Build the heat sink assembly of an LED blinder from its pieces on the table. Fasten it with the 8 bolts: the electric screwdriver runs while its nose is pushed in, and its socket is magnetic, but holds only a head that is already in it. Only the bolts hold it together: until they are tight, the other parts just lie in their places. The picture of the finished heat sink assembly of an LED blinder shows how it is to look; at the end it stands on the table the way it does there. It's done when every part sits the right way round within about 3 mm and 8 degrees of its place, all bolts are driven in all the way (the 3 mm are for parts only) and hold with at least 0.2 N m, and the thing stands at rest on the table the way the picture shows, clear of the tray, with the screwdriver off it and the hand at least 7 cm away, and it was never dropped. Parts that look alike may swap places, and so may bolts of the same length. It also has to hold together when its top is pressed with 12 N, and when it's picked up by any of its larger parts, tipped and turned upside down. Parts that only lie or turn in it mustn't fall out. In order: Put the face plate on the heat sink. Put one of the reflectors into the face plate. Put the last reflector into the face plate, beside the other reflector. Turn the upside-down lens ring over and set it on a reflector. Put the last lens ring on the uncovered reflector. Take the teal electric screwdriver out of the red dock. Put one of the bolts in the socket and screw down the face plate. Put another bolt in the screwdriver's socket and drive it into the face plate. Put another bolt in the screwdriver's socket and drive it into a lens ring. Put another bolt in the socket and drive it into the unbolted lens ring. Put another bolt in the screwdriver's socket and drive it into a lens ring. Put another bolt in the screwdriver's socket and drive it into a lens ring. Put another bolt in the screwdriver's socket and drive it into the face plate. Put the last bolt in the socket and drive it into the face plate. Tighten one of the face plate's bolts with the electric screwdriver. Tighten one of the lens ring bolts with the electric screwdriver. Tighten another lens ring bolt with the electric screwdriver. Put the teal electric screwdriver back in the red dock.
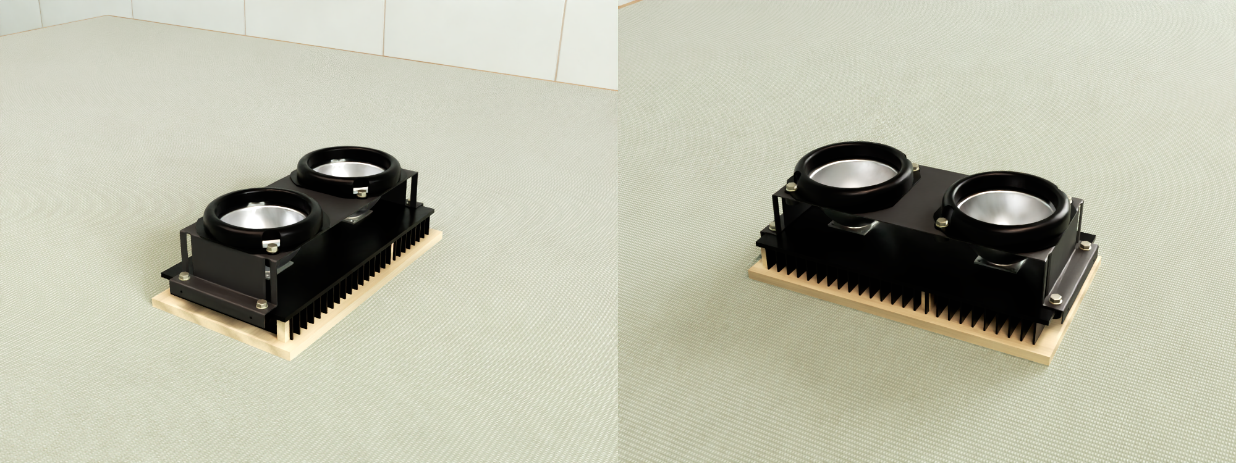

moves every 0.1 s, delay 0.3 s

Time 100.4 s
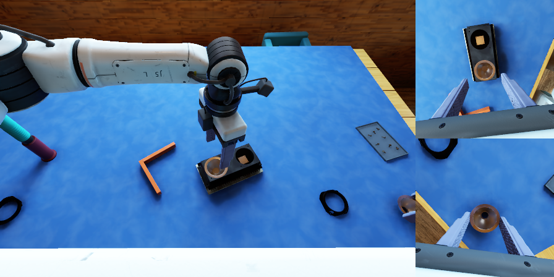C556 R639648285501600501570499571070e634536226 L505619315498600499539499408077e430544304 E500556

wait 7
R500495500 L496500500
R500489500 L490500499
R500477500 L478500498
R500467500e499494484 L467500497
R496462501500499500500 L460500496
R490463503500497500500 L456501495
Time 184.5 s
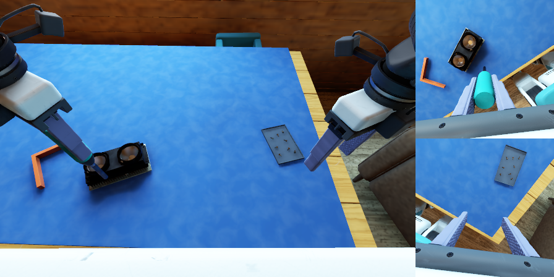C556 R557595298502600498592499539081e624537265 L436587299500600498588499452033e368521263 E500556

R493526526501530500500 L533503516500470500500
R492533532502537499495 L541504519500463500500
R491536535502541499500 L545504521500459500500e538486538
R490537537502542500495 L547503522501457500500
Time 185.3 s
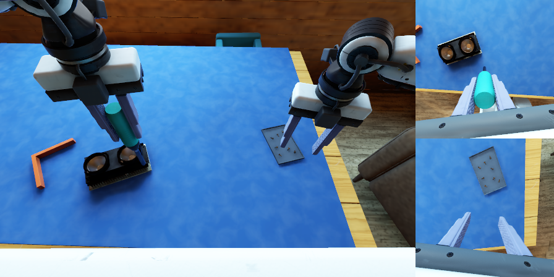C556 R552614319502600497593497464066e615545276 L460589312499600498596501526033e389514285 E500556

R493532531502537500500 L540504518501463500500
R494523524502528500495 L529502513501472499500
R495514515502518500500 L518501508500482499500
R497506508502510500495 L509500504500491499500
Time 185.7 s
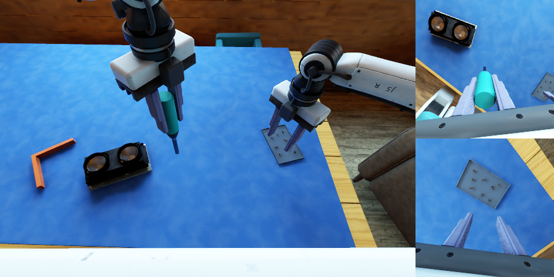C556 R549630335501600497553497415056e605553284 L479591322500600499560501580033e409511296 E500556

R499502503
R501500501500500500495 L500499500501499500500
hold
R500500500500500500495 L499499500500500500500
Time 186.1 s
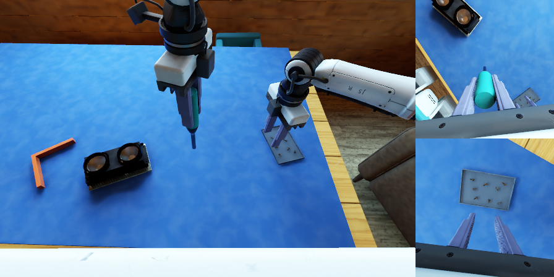C556 R548638343500600498525498403046e599557287 L488592326500600499534501594033e419511299 E500556

hold
R500500500500500500495 L500499500
hold
R500500500500500500495
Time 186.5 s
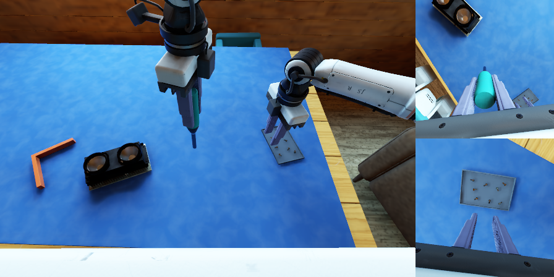C556 R548638343500600498524498403036e599557287 L488592326500600500533500594033e419511299 E500556

hold
R500500500500500500495
hold
R500500499500500500495
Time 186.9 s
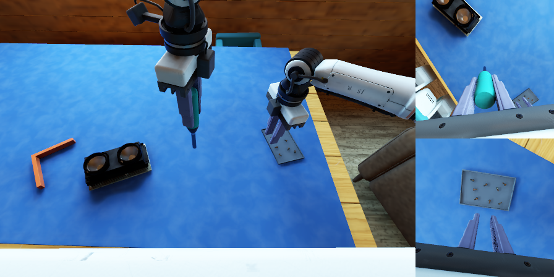C556 R548638343500600498524498403026e599557287 L488592326500600499533500594033e419511299 E500556

hold
R500500500500500500495
hold
hold
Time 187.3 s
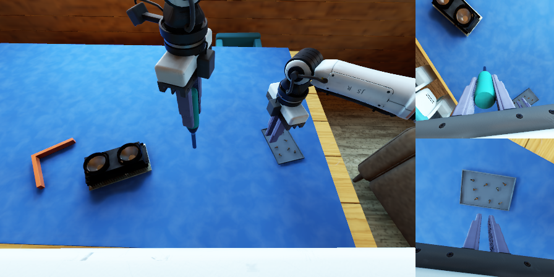C556 R548638343500600498524498403016e599557287 L488592326500600499533500594033e419511299 E500556

hold
hold
R503501499501497500500 L499500500
R507504498501493500503 L499501500
R515508496500485500500 L499501499499501500500
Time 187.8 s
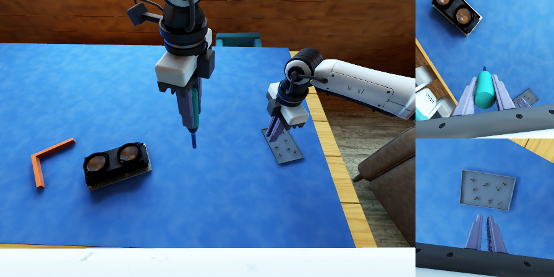C556 R548638343500600498524498403011e599557287 L488592326500600499533500594033e419511299 E500556

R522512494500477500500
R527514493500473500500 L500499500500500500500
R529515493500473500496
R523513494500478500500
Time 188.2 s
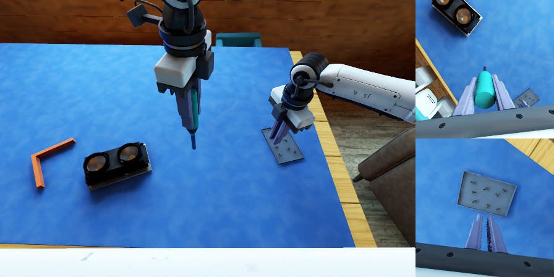C556 R552640342501600499540499408011e602557285 L488593326500600498534501594033e418511299 E500556

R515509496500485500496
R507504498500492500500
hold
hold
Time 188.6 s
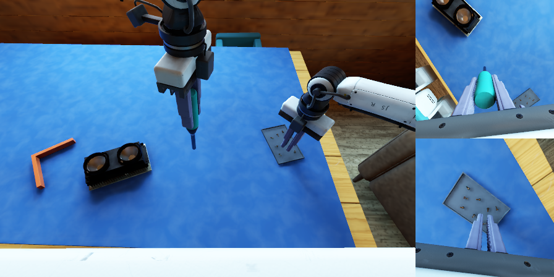C556 R562646339501600499570499429010e608557280 L488593326500600499534501594033e418512299 E500556

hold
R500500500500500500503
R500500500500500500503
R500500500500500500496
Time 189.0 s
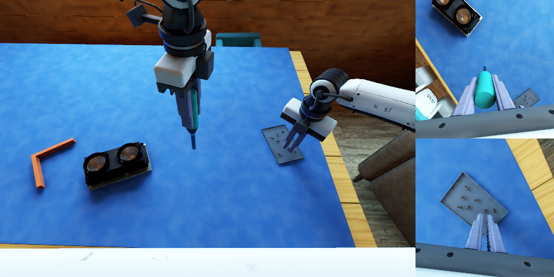C556 R563647338501600499573499432010e609557279 L488593326500600499534501594033e418512299 E500556

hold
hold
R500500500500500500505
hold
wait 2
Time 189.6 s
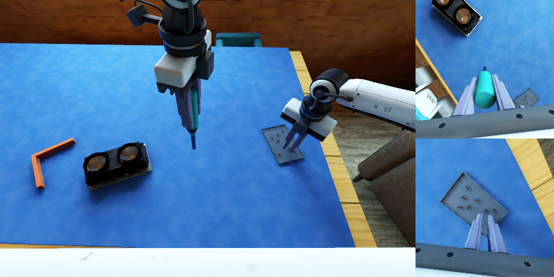C556 R564647338501600499573499432008e609557279 L488593326500600499534501594033e418512299 E500556

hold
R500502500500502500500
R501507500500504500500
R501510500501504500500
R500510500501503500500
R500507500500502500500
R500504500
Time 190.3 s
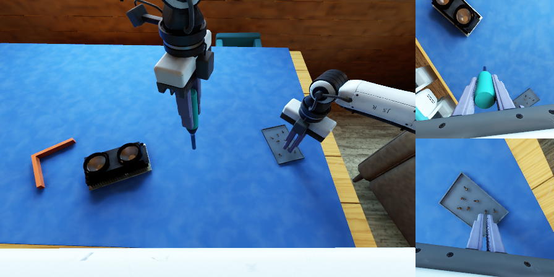C556 R564648338501600499571499430008e608558279 L488593326500600499534501594033e418512299 E500556

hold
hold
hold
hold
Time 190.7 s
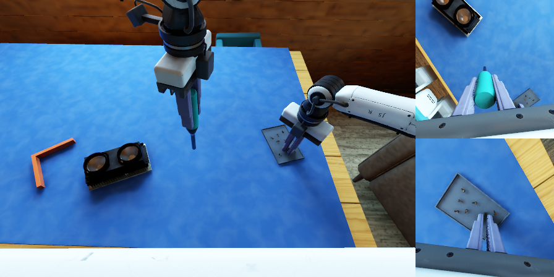C556 R564652338501600500569499427008e608559279 L488593326500600499534501594033e418512299 E500556

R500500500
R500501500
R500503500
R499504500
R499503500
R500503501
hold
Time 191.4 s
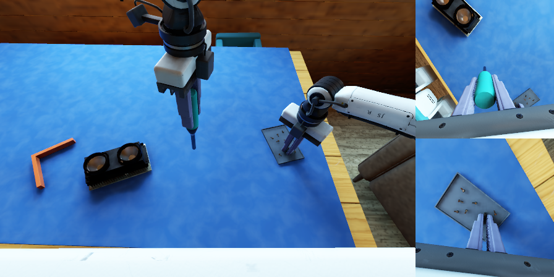C556 R564652338501600500569499427008e607560279 L488593326500600499534501594033e418512299 E500556

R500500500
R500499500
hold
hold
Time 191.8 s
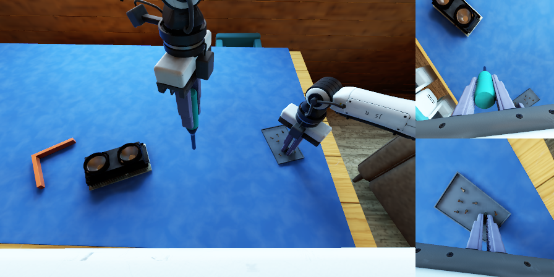C556 R564653339501600499569499427009e607560280 L488593326500600499534501594033e418512300 E500556

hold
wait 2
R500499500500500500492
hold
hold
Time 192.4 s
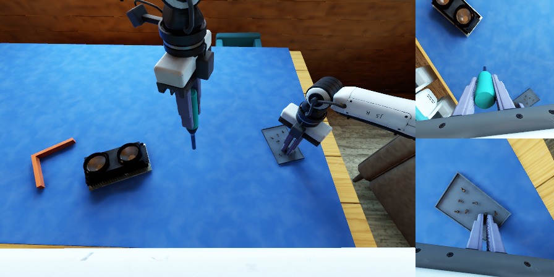C556 R564653339501600500569499427008e607560279 L488593326500600499534501594033e418512299 E500556

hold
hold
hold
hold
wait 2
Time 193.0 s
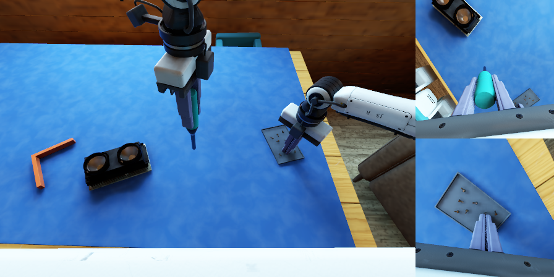C556 R564652339501600500569499427002e607560279 L488593326500600499534501594033e418512299 E500556

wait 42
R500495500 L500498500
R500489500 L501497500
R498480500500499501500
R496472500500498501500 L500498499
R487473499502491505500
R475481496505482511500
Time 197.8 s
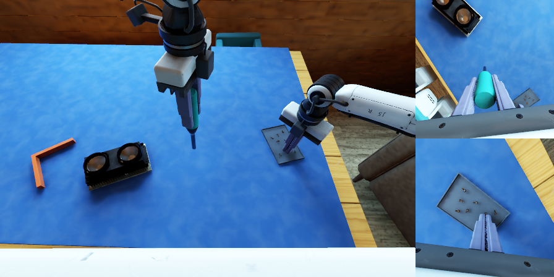C556 R564650339501600500569499427002e608559279 L488592326500600499534501594033e418511299 E500556

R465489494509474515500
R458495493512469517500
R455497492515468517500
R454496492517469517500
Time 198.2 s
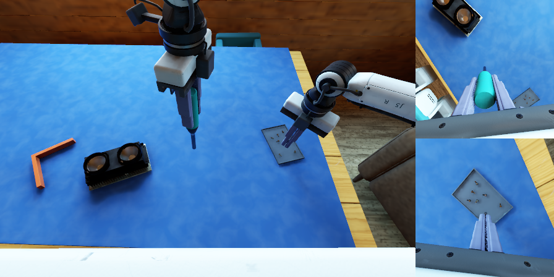C556 R557640338492600503578508438002e612556277 L488592326500600499534501594033e418511299 E500556

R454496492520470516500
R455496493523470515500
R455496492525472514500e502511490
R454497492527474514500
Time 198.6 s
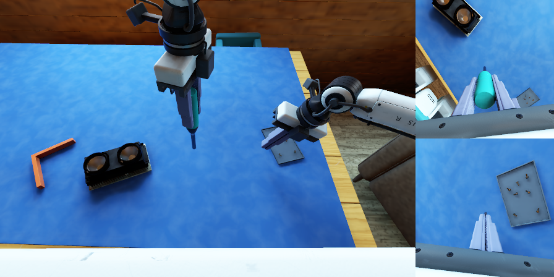C556 R535636333461591516591541492002e616560269 L488592326501600499534501594033e418511299 E500556

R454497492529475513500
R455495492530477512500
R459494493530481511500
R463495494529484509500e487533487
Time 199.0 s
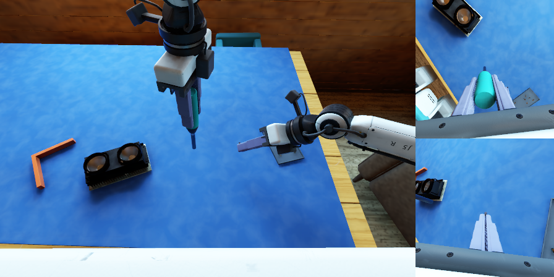C556 R518635330438574525577550540002e616564266 L488592326500600499534501594033e418511299 E500556

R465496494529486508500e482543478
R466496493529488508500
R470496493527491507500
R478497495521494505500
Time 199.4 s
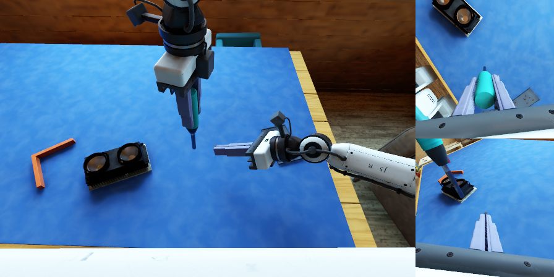C556 R500633326420551531552533579002e612576262 L488592326500600499534501594033e418511299 E500556

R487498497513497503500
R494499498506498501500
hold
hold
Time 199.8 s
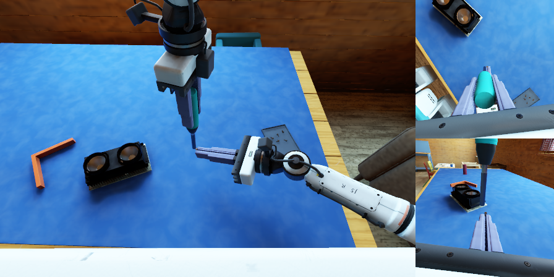C556 R487631323411528535537503593002e600595250 L488592326500600499534501594033e418511299 E500556

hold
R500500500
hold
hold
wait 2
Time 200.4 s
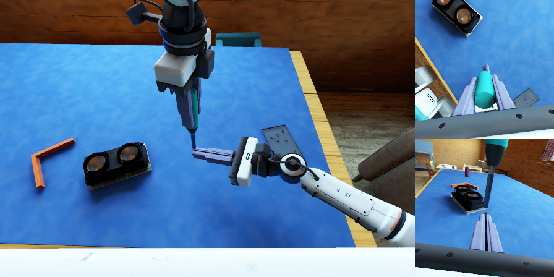C556 R486631323410527535536500593002e599595250 L488592326500600499534501594033e418511299 E500556

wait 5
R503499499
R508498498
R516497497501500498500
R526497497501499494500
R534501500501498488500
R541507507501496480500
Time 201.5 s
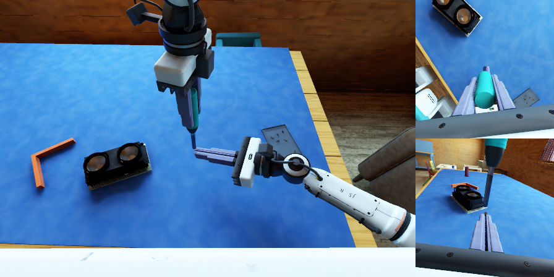C556 R488631322410527535536500593002e600595249 L488592326500600499534501594033e418511299 E500556

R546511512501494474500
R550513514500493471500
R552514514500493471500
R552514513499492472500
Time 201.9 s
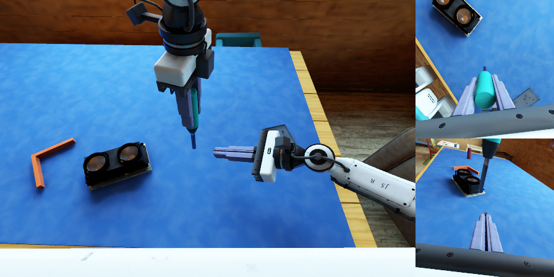C556 R507633324420551531529488595002e614578255 L488592326500600499534501594033e418511299 E500556

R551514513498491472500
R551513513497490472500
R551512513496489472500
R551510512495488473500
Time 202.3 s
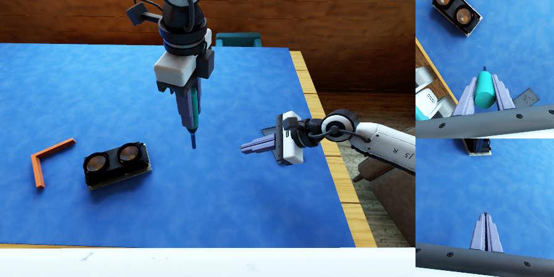C556 R527639329441578523513481597002e617569261 L488592326500600499534501594033e418511299 E500556

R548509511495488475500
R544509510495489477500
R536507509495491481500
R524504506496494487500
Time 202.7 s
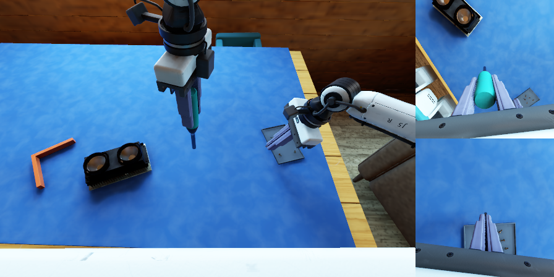C556 R551644334475596510490487599002e613564271 L488592326500600499534501594033e418511299 E500556

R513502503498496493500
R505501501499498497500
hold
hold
